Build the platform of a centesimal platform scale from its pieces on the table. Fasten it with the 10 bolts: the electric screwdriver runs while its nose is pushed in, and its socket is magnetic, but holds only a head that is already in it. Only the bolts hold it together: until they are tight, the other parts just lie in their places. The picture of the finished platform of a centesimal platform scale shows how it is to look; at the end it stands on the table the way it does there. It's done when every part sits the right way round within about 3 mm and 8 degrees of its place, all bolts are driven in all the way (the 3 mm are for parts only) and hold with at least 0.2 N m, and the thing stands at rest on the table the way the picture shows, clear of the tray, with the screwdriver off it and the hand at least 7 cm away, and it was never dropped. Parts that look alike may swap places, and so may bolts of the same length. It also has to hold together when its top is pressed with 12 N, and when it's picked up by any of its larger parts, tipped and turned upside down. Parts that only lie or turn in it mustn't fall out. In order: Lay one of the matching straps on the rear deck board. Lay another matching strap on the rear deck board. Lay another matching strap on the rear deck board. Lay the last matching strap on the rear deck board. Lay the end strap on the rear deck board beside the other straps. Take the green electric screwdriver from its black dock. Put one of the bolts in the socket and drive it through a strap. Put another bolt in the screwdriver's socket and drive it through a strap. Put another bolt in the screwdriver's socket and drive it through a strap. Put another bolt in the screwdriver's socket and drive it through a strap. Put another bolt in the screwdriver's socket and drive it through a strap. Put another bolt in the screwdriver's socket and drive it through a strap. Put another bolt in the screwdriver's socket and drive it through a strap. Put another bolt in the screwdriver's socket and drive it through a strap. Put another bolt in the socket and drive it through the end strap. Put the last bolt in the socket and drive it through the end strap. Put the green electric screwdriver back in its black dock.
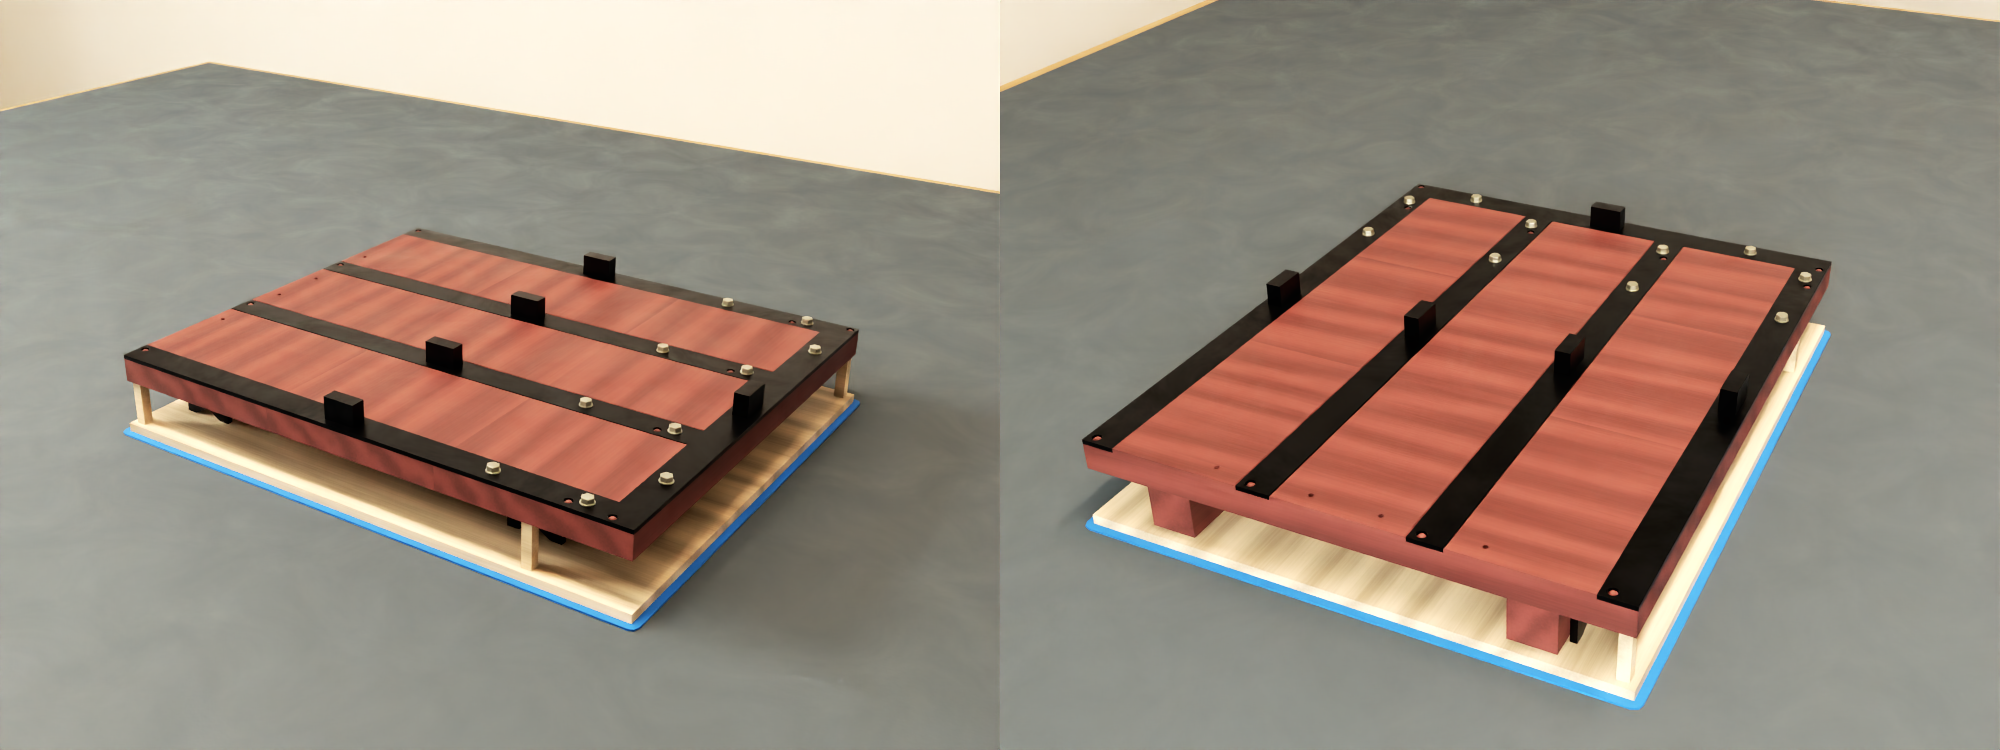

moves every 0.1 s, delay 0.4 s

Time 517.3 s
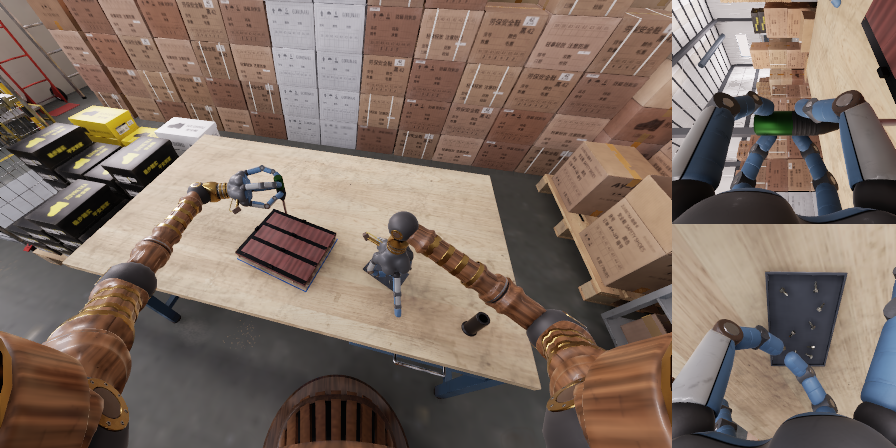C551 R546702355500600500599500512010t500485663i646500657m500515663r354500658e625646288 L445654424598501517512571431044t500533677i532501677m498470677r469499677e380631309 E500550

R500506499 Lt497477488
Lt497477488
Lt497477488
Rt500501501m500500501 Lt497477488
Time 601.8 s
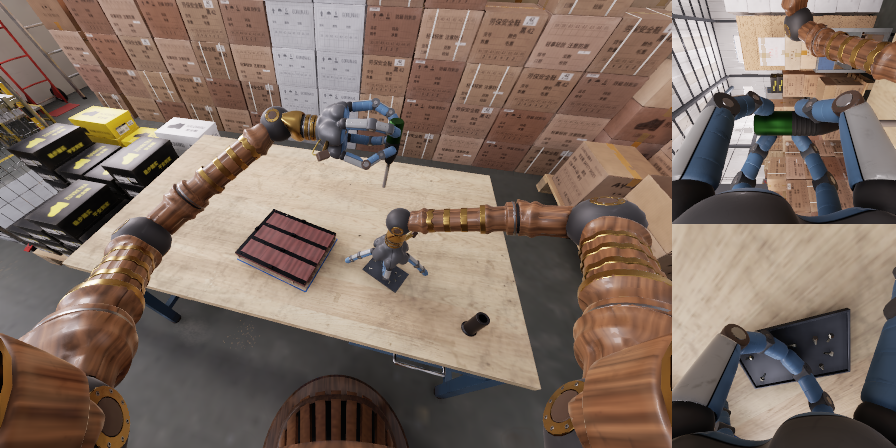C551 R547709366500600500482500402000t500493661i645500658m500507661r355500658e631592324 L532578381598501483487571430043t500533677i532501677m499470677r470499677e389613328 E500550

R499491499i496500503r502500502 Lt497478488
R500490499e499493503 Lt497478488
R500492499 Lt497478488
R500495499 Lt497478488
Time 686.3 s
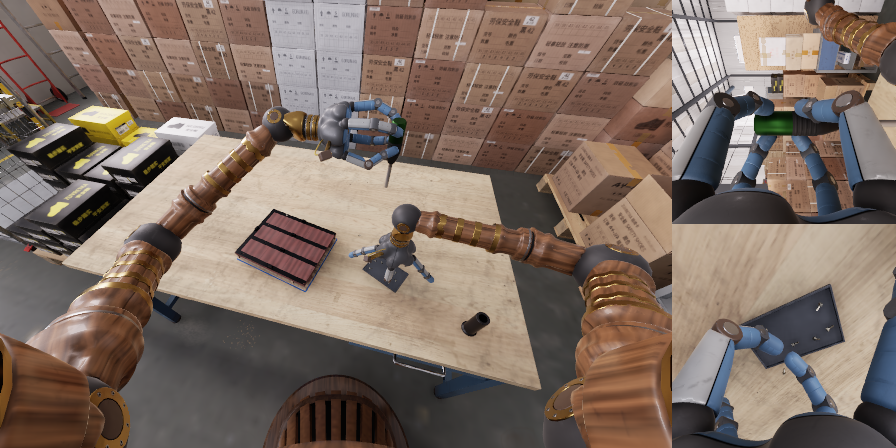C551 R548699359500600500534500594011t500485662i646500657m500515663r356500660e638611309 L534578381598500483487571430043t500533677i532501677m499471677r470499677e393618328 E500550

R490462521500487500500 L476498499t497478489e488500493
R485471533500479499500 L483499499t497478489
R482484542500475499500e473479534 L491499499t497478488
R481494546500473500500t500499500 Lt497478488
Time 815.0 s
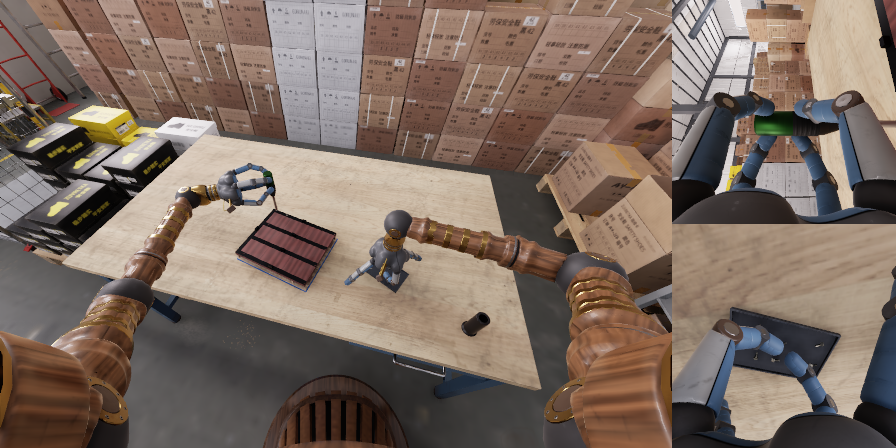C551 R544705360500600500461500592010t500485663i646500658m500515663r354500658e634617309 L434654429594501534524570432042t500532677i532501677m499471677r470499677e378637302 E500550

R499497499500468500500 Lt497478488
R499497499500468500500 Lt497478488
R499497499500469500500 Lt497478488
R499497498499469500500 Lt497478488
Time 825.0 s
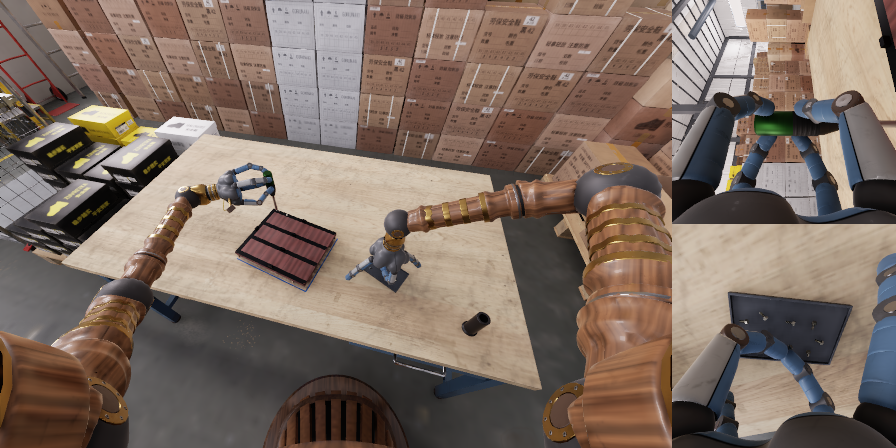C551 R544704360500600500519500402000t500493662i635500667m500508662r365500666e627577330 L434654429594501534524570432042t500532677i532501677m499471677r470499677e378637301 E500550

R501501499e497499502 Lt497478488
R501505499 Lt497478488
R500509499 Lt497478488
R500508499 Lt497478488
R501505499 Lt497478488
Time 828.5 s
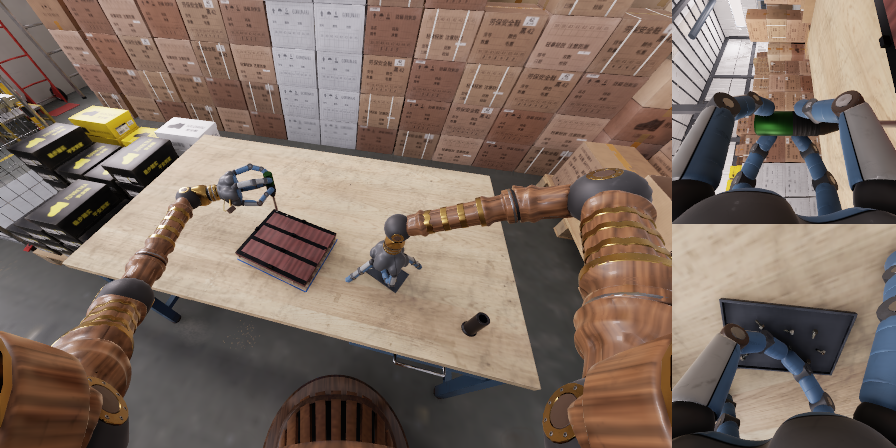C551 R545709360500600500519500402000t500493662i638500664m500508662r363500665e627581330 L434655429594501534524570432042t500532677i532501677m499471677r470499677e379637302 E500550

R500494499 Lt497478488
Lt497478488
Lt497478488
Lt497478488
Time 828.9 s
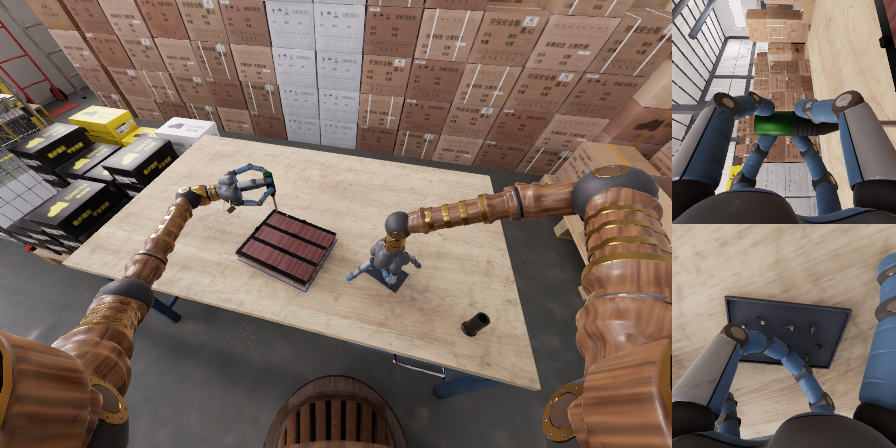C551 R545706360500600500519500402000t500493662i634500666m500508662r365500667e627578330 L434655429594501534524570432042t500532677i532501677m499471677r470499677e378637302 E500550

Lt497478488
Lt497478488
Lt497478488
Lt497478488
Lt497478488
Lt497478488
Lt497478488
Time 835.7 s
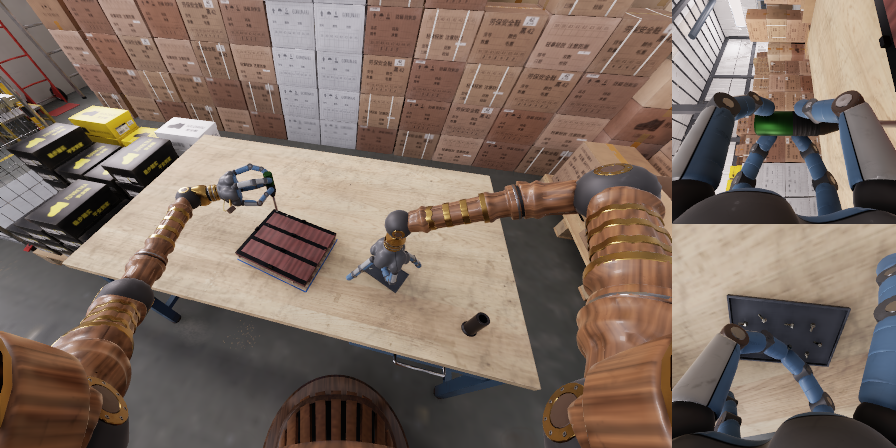C551 R545705360500600500519500402000t500493662i634500667m500508662r366500667e627578330 L434655429594501534524570432042t500532677i532501677m499471677r470499677e378637302 E500550

Lt497478488
Lt497478488
Lt497478488
Lt497478488
Lt497478488
Lt497478488
Lt497478488
Lt497478488
Lt497478488
Lt497478488
Lt497478488
Lt497478488
Lt497478488
Lt497478488
Lt497478488
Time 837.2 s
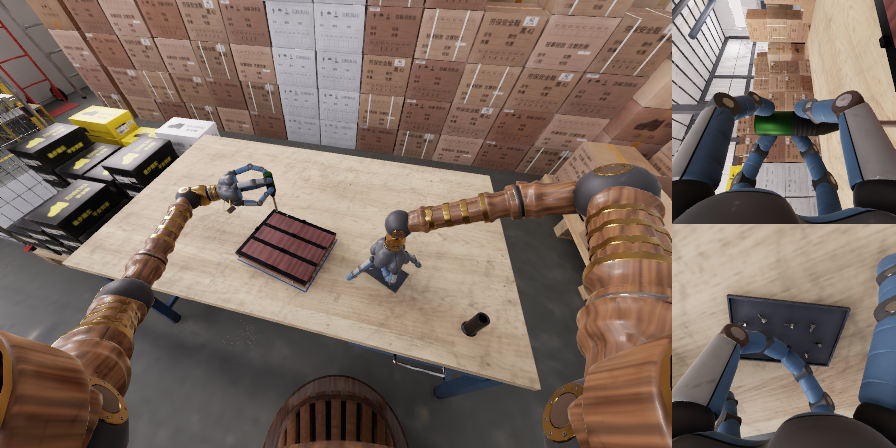C551 R545705360500600500519500402000t500493662i634500667m500508662r366500667e627578330 L434655429594501534524570432042t500532677i532501677m499471677r470499677e378637302 E500550

Lt497478488
Lt497478488
Lt497478488
Lt497478488
Lt497478488
Lt497478488
Lt497478488
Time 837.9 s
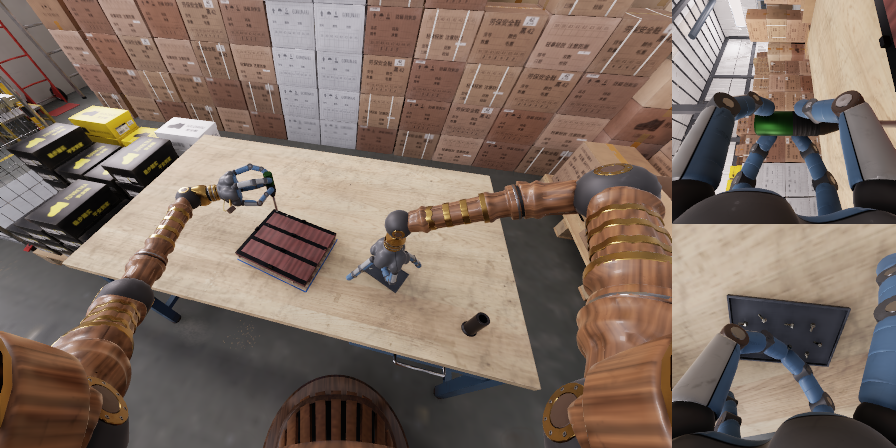C551 R545705360500600500519500402000t500493662i634500667m500508662r366500667e627578330 L434655429594501534524570432042t500532677i532501677m499471677r470499677e378637302 E500550

Lt497478488
Lt497478488
Lt497478488
Lt497478488
Lt497478488
Lt497478488
Lt497478488
Lt497478488
Lt497478488
Lt497478488
Lt497478488
Lt497478488
Lt497478488
Lt497478488
Lt497478488
Lt497478488
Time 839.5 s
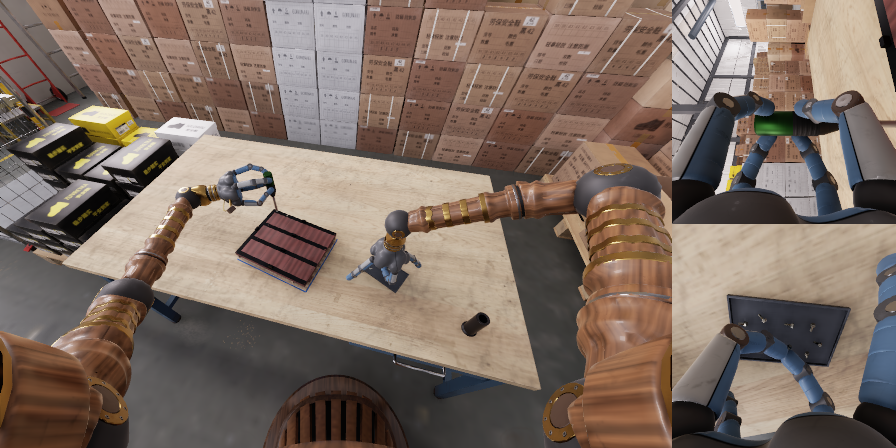C551 R545705360500600500519500402000t500493662i634500667m500508662r366500667e627578330 L434655429594501534524570432042t500532677i532501677m499471677r470499677e378637302 E500550

Lt497478488
Lt497478488
Lt497478488
Lt497478488
Lt497478488
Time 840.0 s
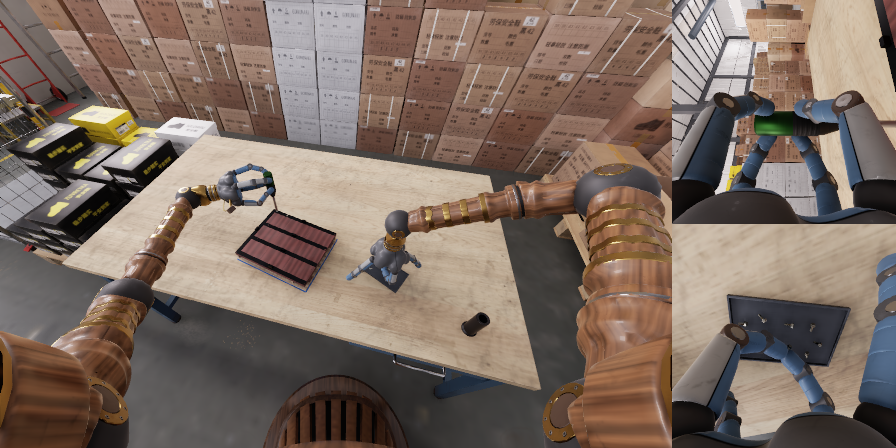C551 R545705360500600500519500402000t500493662i634500667m500508662r366500667e627578330 L434655429594501534524570432042t500532677i532501677m499471677r470499677e378637302 E500550

Lt497478488
Lt497478488
L501500499t497478488
L502501499t497478488
L502501500t497478488
Lt497478488
L500498498t497478488
L500498497t497478488
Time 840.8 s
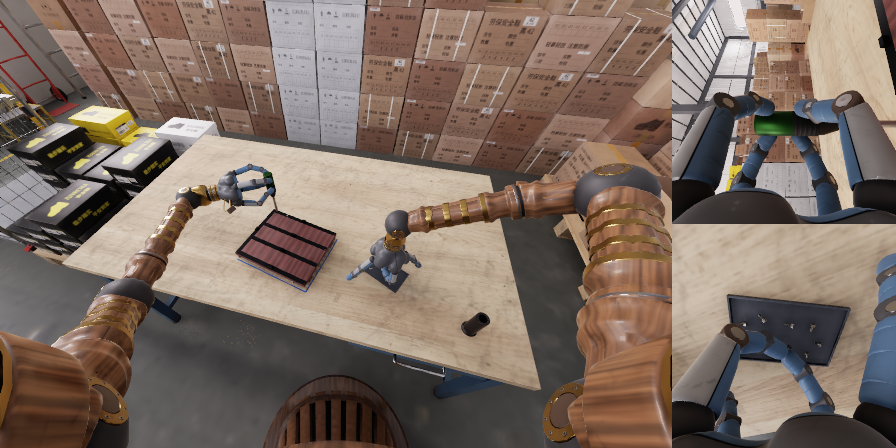C551 R545705360500600500519500402000t500493662i634500667m500508662r366500667e627578330 L434655429594501534524570432042t500532677i532501677m499471677r470499677e379637302 E500550

L502499498t497478488
Lt497478488
L501498500t497478488
L499498499t497478488
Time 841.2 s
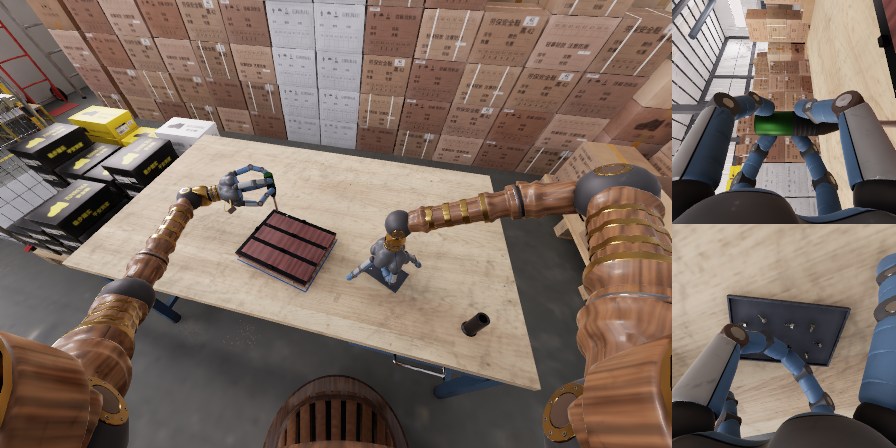C551 R545705360500600500519500402000t500493662i634500667m500508662r366500667e627578330 L434656429594501534524570432042t500532677i532501677m499471677r470499677e379637302 E500550

L500498497t497478488
L501499496t497478488
L502499499t497478488
L501498501t497478488
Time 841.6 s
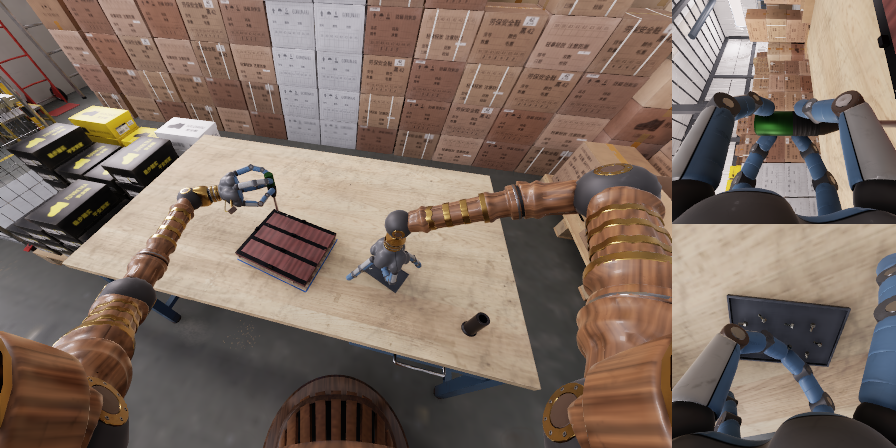C551 R545705360500600500519500402000t500493662i634500667m500508662r366500667e627578330 L434656430594501534524570432042t500532677i531501677m499471677r470499677e379637302 E500550

L499498499t497478488
L499498497t497478488
L501498497t497478488
L503498499t497478488
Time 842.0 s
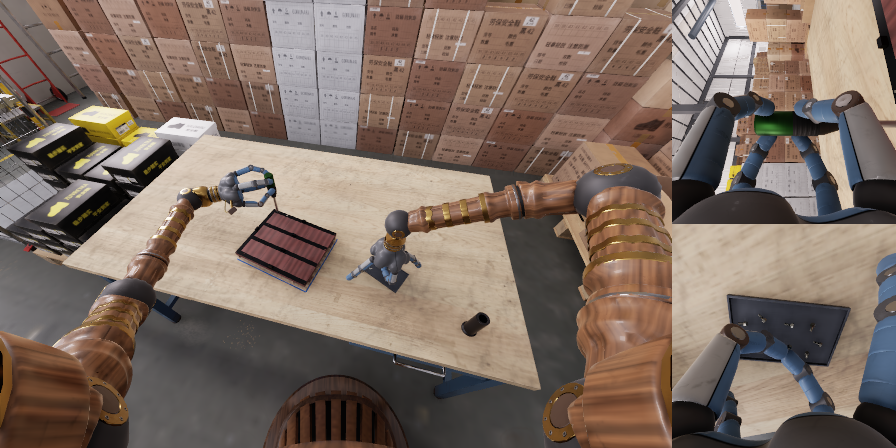C551 R545705360500600500519500402000t500493662i634500667m500508662r366500667e627578330 L434656429594501534524570432042t500532677i531501677m499471677r470499677e379637302 E500550

L501498500t497478488
L499498500t497478488
L500498498t497478488
L502499496t497478488
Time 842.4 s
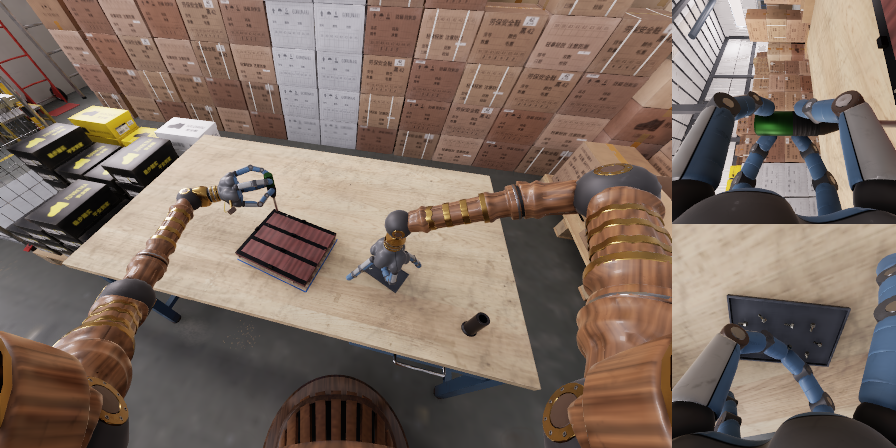C551 R545705360500600500519500402000t500493662i634500667m500508662r366500667e627578330 L434656429594501534524570432042t500532677i531501677m499471677r470499677e379638302 E500550

L502499498t497478488
L502498501t497478488r532519479
L500498500t497478488
L498499498t497478488
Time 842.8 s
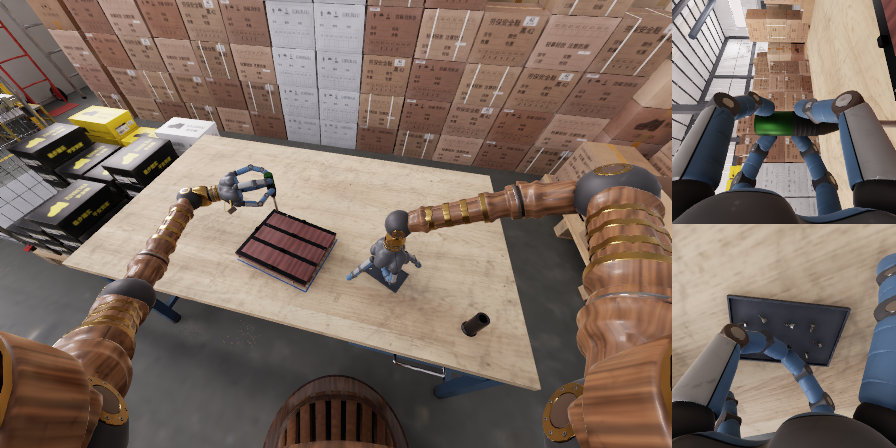C551 R545705360500600500519500402000t500493662i634500667m500508662r366500667e627578330 L434656429594501534524570432042t500532677i531501677m499471677r470499677e379637302 E500550

L501499497t497478488
L504499497t497478488
L502499498t497478488
L499499499t497479489
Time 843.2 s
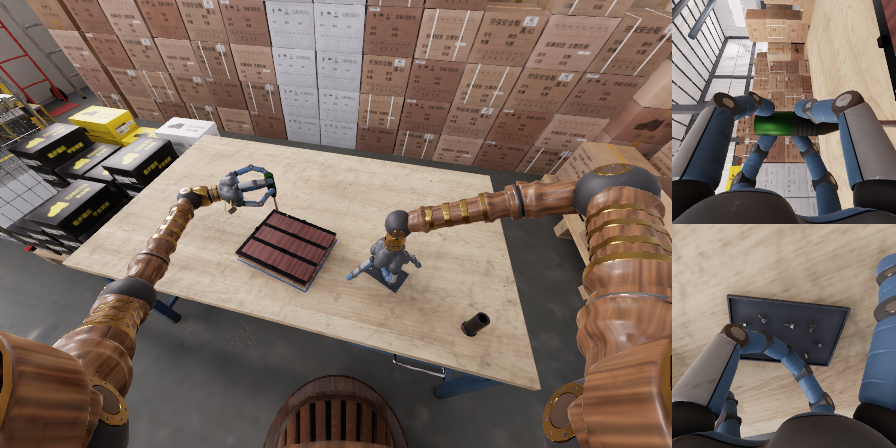C551 R545705360500600500519500402000t500493662i634500667m500508662r366500667e627578330 L434656429594501534524570432042t500532677i531501677m499471677r470499677e379637302 E500550

L499499500t497479489
Lt497478488
Lt497478488
Lt497478488
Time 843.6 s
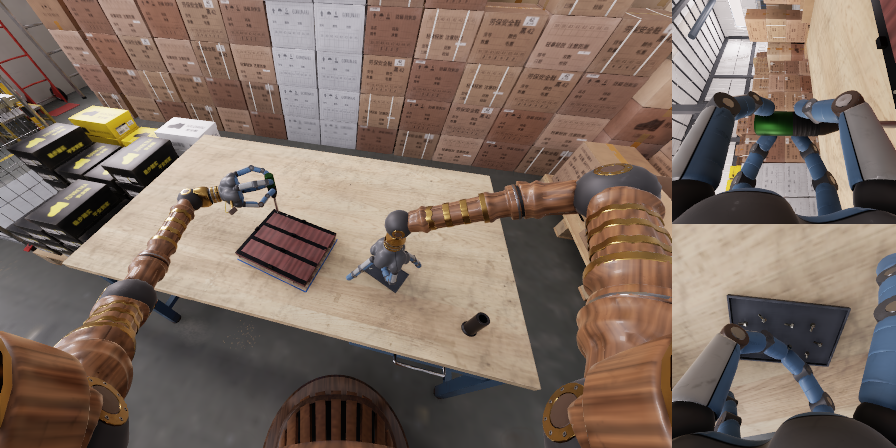C551 R545705360500600500519500402000t500493662i634500667m500508662r366500667e627578330 L434657429594501534524570432042t500532677i531501677m499471677r470499677e380638302 E500550

Lt497478488
Lt497478488
Lt497478488
Lt497478488
Lt497478488
Lt497478488
Lt497478488
Lt497478488
Lt497478488
Lt497478489
Lt497478489
Lt497478488
Lt497478488
Lt497478488
Lt497478488
Lt497478488
Lt497478488
Lt497478488
Lt497478488
Lt497478488
Lt497478488r532519480
Lt497478488
Lt497478488
Lt497478488
Lt497478488
Lt497478488
Lt497478488
Lt497478488
Lt497478488
Lt497478488
Lt497478488
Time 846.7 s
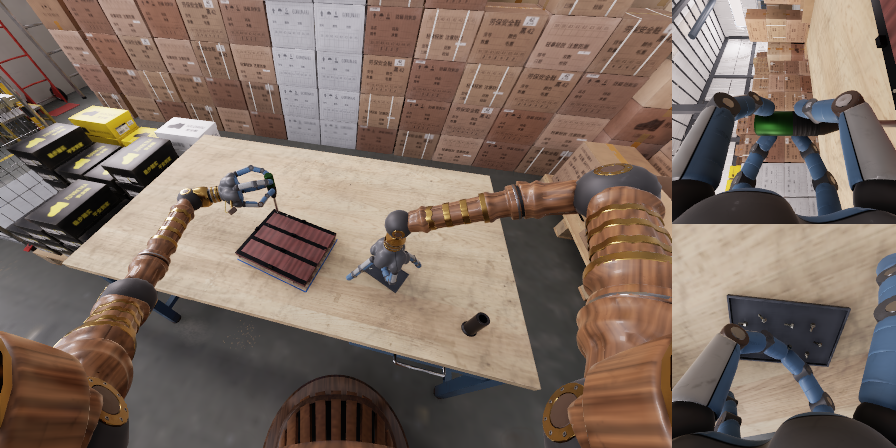C551 R545705360500600500519500402000t500493662i634500667m500508662r366500667e627578330 L434657429594501534524570432042t500532677i531501677m499471677r470499677e380638302 E500550

Lt497478488
Lt497478488
Lt497478488
Lt497478488
Lt497478488
Lt497478488
Lt497478488
Lt497478488
Lt497478488
Lt497478488
Lt497478488
Lt497478488
Lt497478488
Lt497478488
Lt497478488
Lt497478488
Lt497478488
Lt497478488
Rm500499500 L501499498t497478488
L501501498t497478488
L501502499t497478488
L501502499t497478488
L501503498t497478489
L501503498t497478489
L501503499t497479489
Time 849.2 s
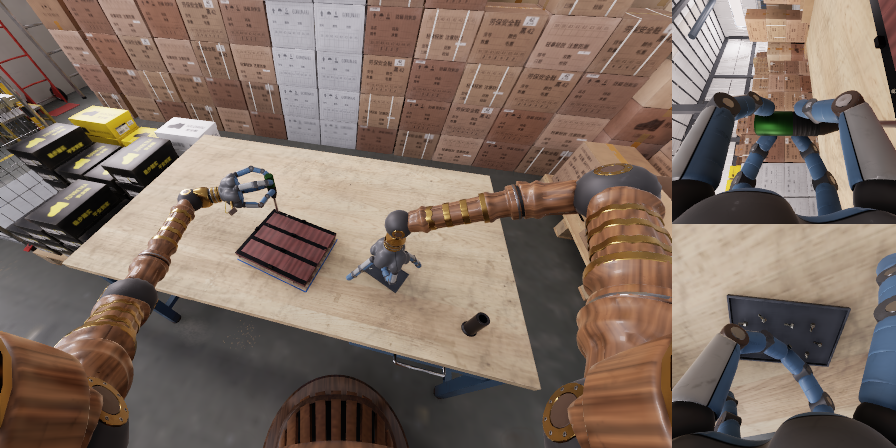C551 R545705360500600500519500402000t500492662i634500667m500508662r366500667e627578330 L434657429594501534524570432042t500532677i531501677m499471677r470499677e380638302 E500550

L501503499t497479489
L501503499t497479488
L500503498t497479488
L500504498t497479489
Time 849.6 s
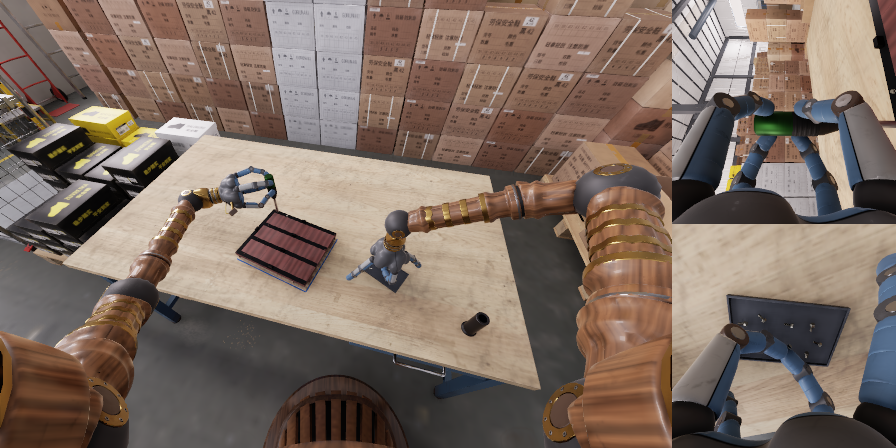C551 R545705360500600500519500402000t500492662i634500667m500508662r366500667e627578331 L434658430594501534524570432042t500532677i532501677m499471677r470499677e380638303 E500550

L501504499t497479489m519533479
Lt497479489
Lt497479489
L501504499t497479489
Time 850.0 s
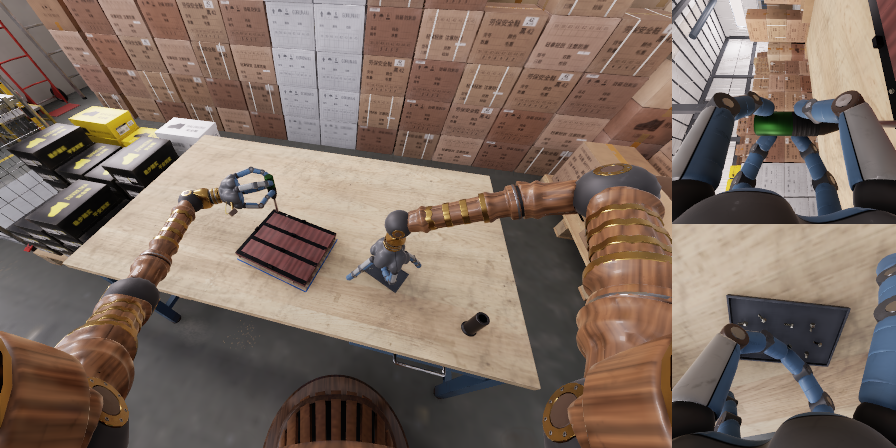C551 R545705360500600500519500402000t500492662i634500667m500508662r366500667e627578331 L434658430594500534524570432042t500532677i532501677m499471677r470499677e381638303 E500550

Lt497479489
Lt497479489
Lt497479489
L501504498t497479489
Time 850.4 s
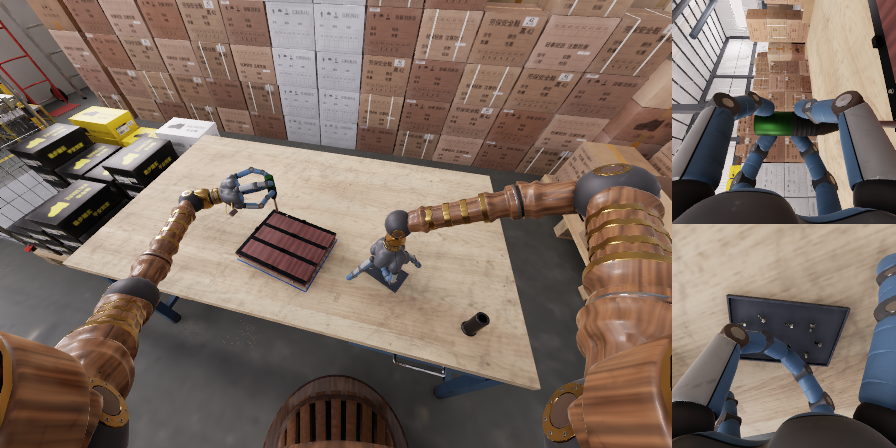C551 R545705361500600500519500402000t500492662i634500667m500508662r366500667e627578331 L434659430594500534524570432042t500532677i532501677m499471677r470498677e381638303 E500550

Lt497479489
L501504499t497479489
Lt497479489
Lt497479489
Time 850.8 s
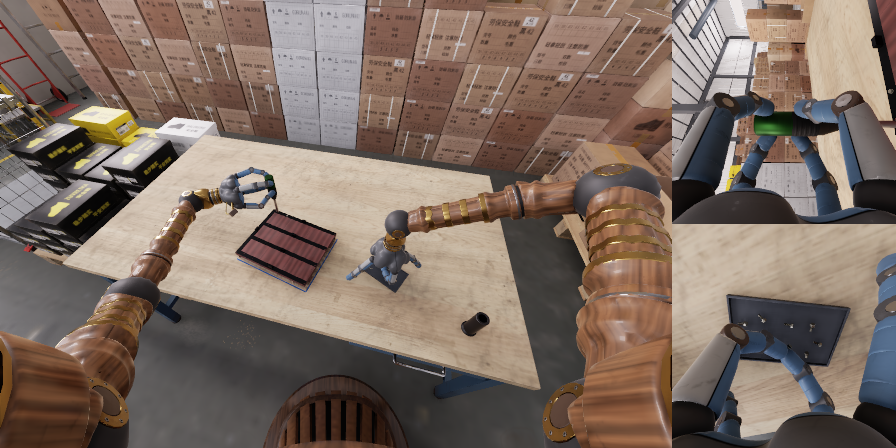C551 R545705361500600500519500402000t500492662i634500667m500508662r366500667e627578331 L434659430594500534524570432042t500532677i532501677m499471677r470499677e381638303 E500550

Lt497479489
Rm500499499 Lt497479489
Lt497479489
Lt497479489
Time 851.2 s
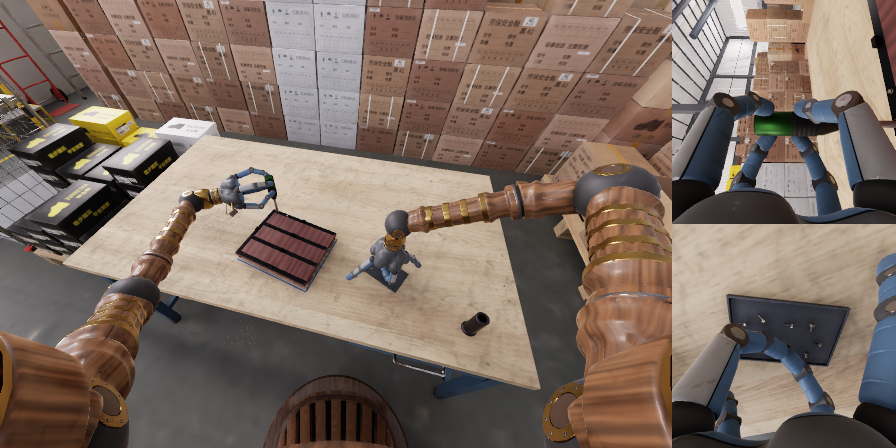C551 R545705361500600500519500402000t500492662i634500667m500508662r366500667e627578331 L434659430594500534524570432042t500532677i532501677m499471677r470498677e381638304 E500550

Lt497479489
Lt497479489
Lt497479489
Lt497479489
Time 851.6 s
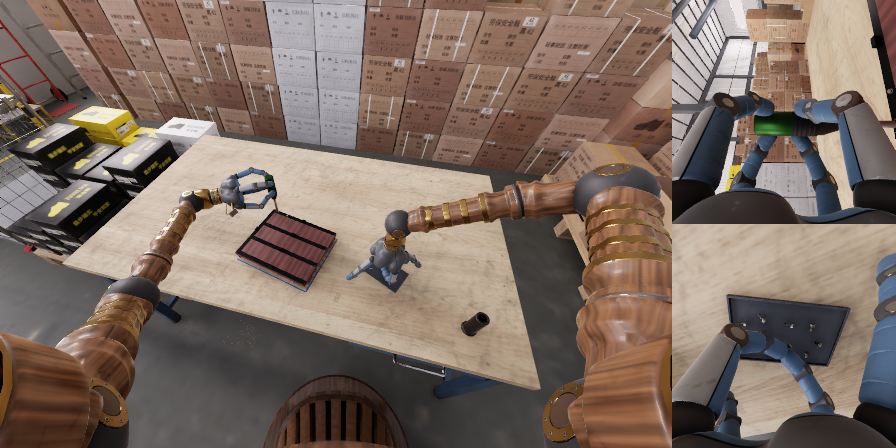C551 R545705361500600500519500402000t500492662i634500667m500508662r366500667e627578331 L434659430594500534524569432042t500532677i532501677m499471677r470499677e381638303 E500550

Lt497479489
Lt497479489
Lt497479489
Lt497479489
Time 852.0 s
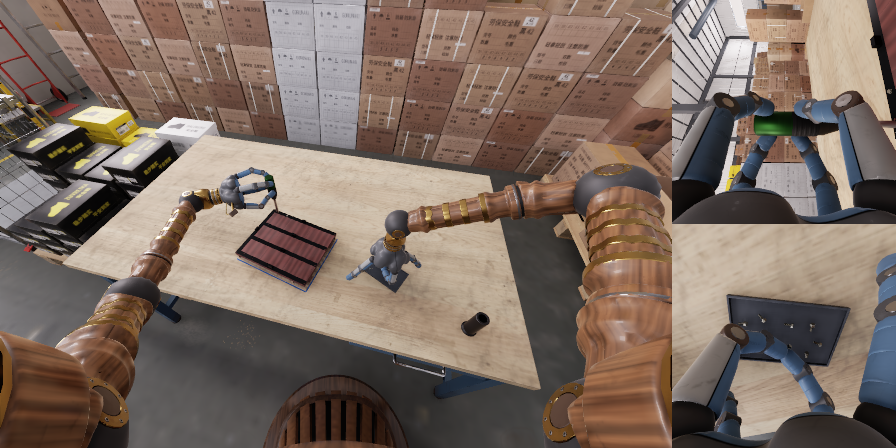C551 R545705361500600500519500402000t500492662i634500667m500508662r366500667e627578331 L434659430594500534524569432042t500532677i532501677m499471677r470499677e381638303 E500550

Lt497479489
Lt497479489
L501503498500500501500t497478488i467481479r531519481
Lt497478488
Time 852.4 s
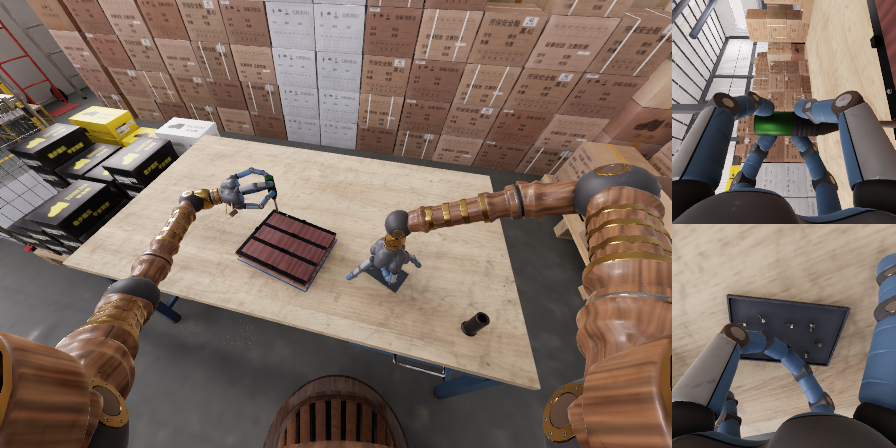C551 R545705360500600500519500402000t500492662i634500667m500508662r366500667e627578331 L434659430594500534524569432042t500532677i532501677m499471677r470499677e381638303 E500550

Lt497478488
Lt497478488
Lt497478488
Lt497478488
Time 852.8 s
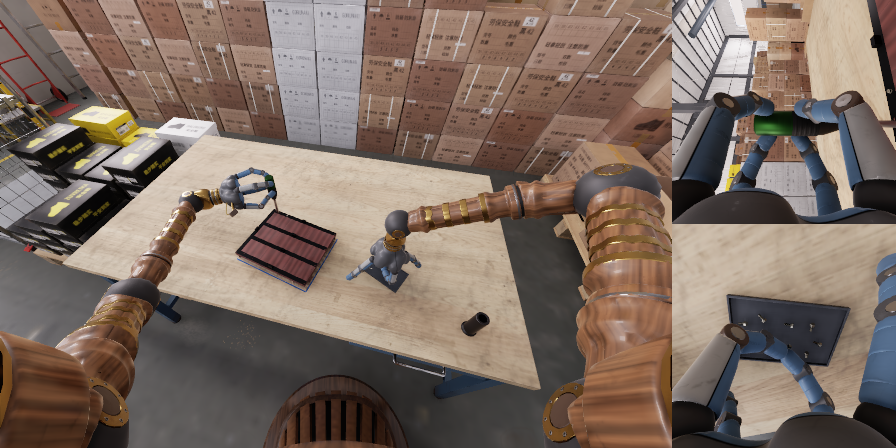C551 R545705361500600500519500402000t500492662i634500667m500508662r366500667e627578331 L434659430594501535525569432042t500532677i532501677m499471677r470499677e381638303 E500550

Lt497479488
Lt497479488
Lt497479489
Lt497479489
Lt497479489
Lt497479489
Lt497479489
Lt497479489
Lt497479489
Lt497479489
Lt497479489
Lt497479489
Lt497479489
Lt497479488
Lt497479488
Lt497479488
Lt497479489
Lt497479489
Lt497479489
Lt497479489
Lt497479488
Lt497479488
Lt497479489
Lt497479489
Lt497479489
Lt497479488
Lt497479488
Lt497479489
Lt497479489
Lt497479489
Lt497479488
Lt497479488
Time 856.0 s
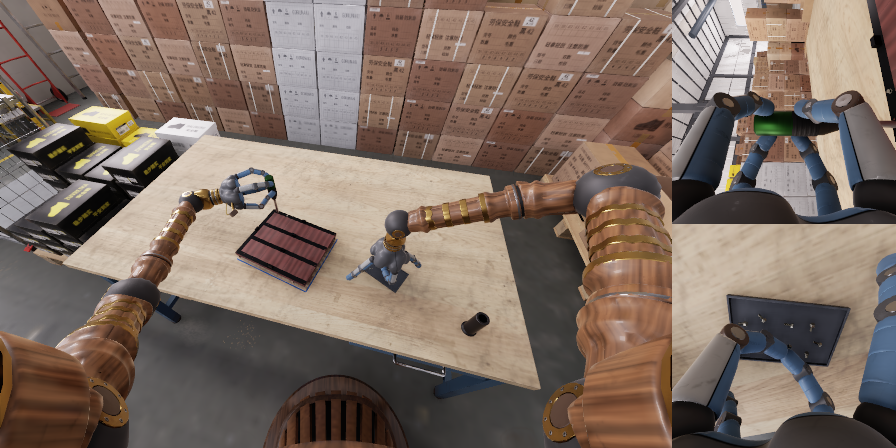C551 R545705360500600500519500402000t500492662i634500667m500508662r366500667e627578331 L434659430594501535525569432042t500532677i532501677m499471677r470498677e381638303 E500550

Lt497479489
Lt497479489
Lt497479489
Lt497479489
Lt497479489
Lt497479489
Lt497479489
Lt497479489
Lt497479489
Lt497479489
Lt497479489m519533478
Lt497479489
Lt497479489
Lt497479489
Lt497479489
Lt497479489
Lt497479489
Lt497479489
Lt497479489
Lt497479489
Lt497479489
R500494499 L501497499t497479489
R500483500500502501500 L501487499t497479489e494496501
R500473501501509504500 L501475498t497479489
R500467502502518509500e523489482 L501460497t497479488
R501468503502525512500 L509456492501501500500t497479489e488491497
R501474503501528514500 L519460489501503500500t497479489
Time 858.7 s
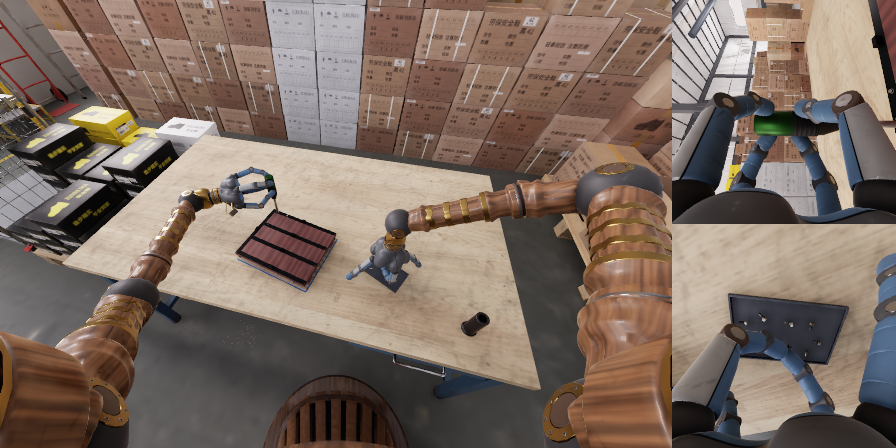C551 R545703360500600500519500402000t500492662i634500667m500508662r366500667e627577330 L434658430594501535524569432042t500532677i531501677m499471677r470499677e381638303 E500550

R501481503500529516500 L529466486500505500500t497479489
R501485503498529517500 L535471482500506500500t497479489
R500487503497529517500 L538473480500506499500t497479489e500500500
R500487503496528517500 L538475480500506499500t497479489
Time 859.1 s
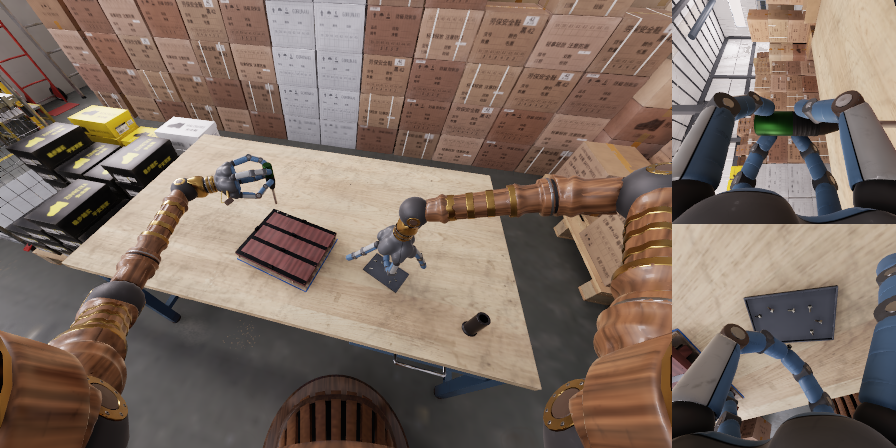C551 R544690362487599505489503401000t500492662i634500667m500508662r366500667e637572323 L437642428594501534523570432042t500532677i531501677m499471677r470499677e375636299 E500550

R500487503494527518500 L538475480501506500500t497479489
R500488503493526518500 L538473480501506500500t497479489e502497507
R500488503491526518500e512527467 L538473480500506499500t497479489
R500487504490525519500 L537474481500506499500t497479489
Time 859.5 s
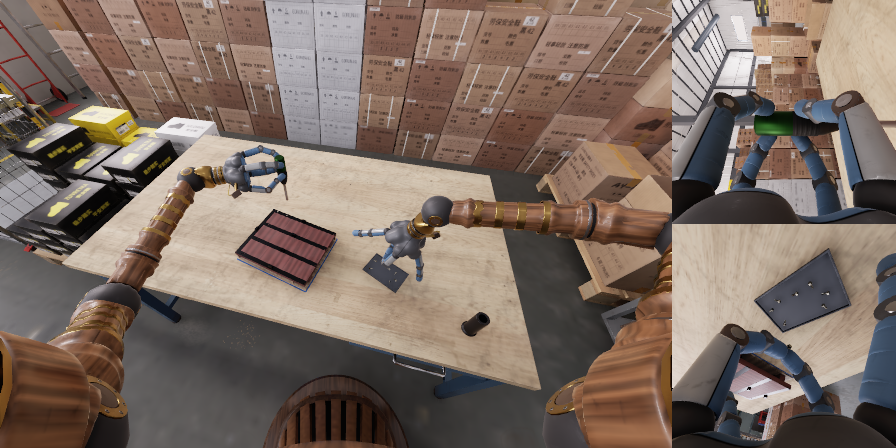C551 R543683364467594512447492416000t500492662i634500667m500508662r366500667e650580307 L452630420597502526517569430042t500532677i531501677m499471677r470499677e373636298 E500550

R500488504489524520500 L537475481500506500500t497479489e504493513
R500488503488523520500e504529470 L536475482501506500500t497479489
R499487503487522520500 L535474482501506499500t497479489
R499487504486521521500 L536474480500506499500t497479489e507491515
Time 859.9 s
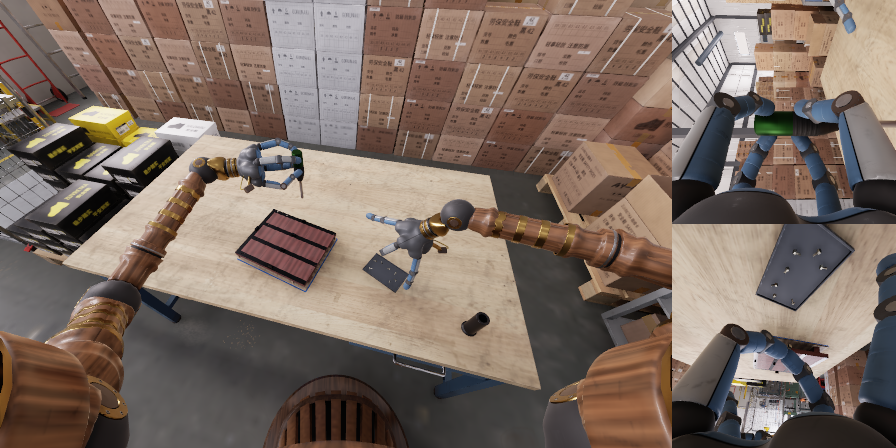C551 R543677366448584518424464446000t500492662i634500667m500508662r366500667e658592291 L469619412599502517511570429042t500532677i531501677m499471677r470499677e373635299 E500550

R500488504485519522500 L537474479500506500500t497479489
R500488504484518522500 L537474479500506500500t497479489e508489518
R498488504482517522500 L537474480500506499500t497479489
R498487504481515522500e491526485 L536474481500506499500t497479489e511488520
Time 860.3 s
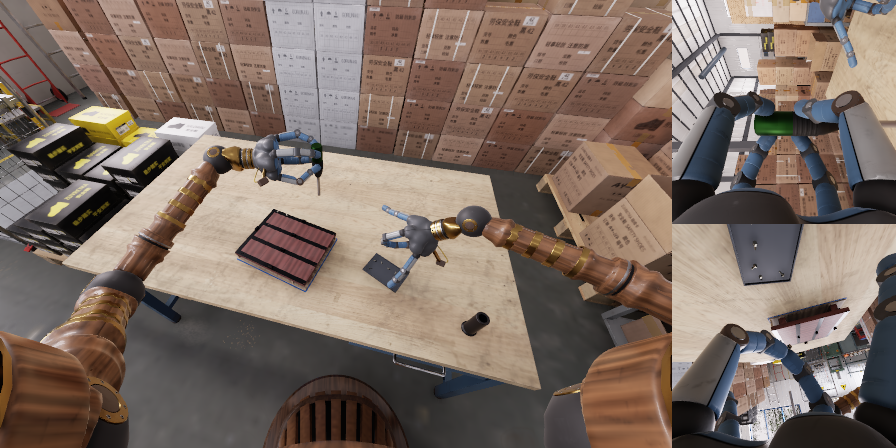C551 R542671368432569524427434484000t500492662i634500667m500508662r366500667e660604277 L486608404600502508505570429042t500532677i531501677m499471677r470499677e374632304 E500550

R498487504481514522500 L535474483501506499500t497479489
R499488505481513522500 L535474482501506499500t497479489
R498488505480511523500 L535474481500505500500t497479489e514485521
R498488504479510523500 L535475482500505500500t497479489
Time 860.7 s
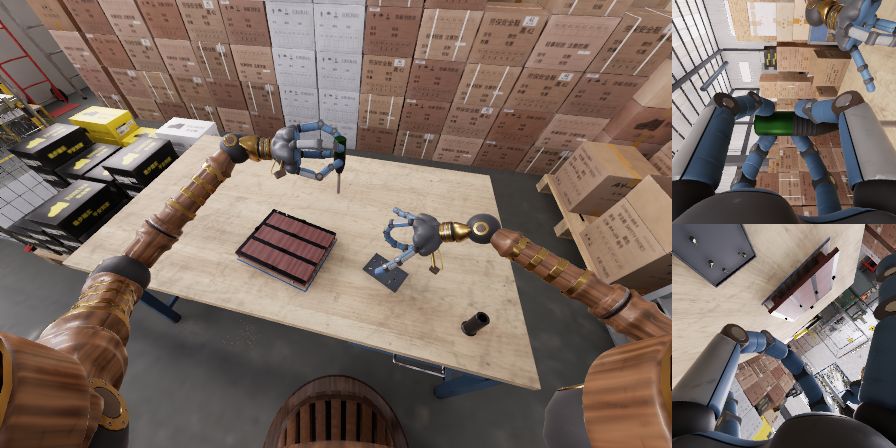C551 R541665371419551529454414523000t500493662i634500667m500508662r366500667e658616266 L503597395600502499498570428042t500532677i531501677m499471677r470499677e377627311 E500550

R497487503479508523500e484524493 L532478483500505499500t497479489e516486519
R498487504479507524500 L526482485500504499500t497479489
R497487504478505524500 L519485488500503500500t497479489
R497487504478503523500e485519500 L514488491500503499500t497479489
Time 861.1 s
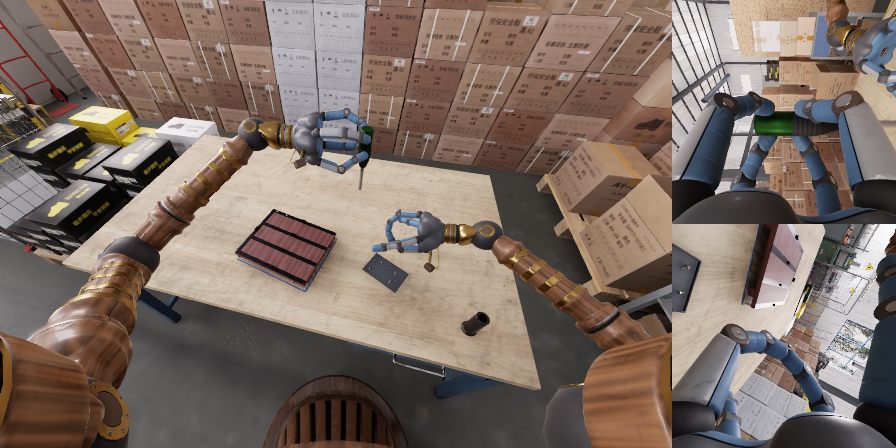C551 R540659373411532532491418556000t500493662i634500667m500508662r366500667e653627259 L519586388599502490491570429042t500532677i531501677m499471677r470499677e382620320 E500550

R497487504478502523500 L509491494t497479489m519532479
R497488504478500523500 Lt497479489
R498489503481499521500 Lt497479489
R498491503484499517500e479521501 Lt497479489
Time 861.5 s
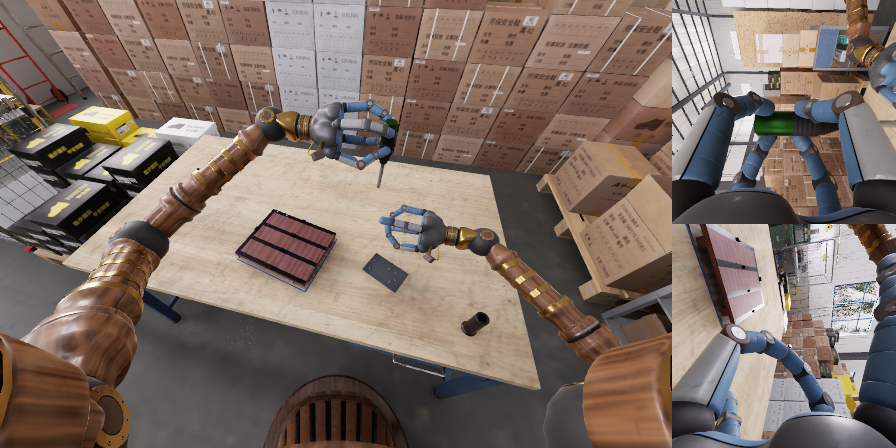C551 R539652376406510533523444580000t500493662i634500667m500508662r366500667e646638256 L530579382599502484487570430042t500532677i531501677m499471677r470499677e387615327 E500550

R497493502487498514500e478521500 Lt497479489
R497494501490498511500e479519500 Lt497479489
R498496500494499507500 Lt497479489
R499498499498500503500 Lt497479489
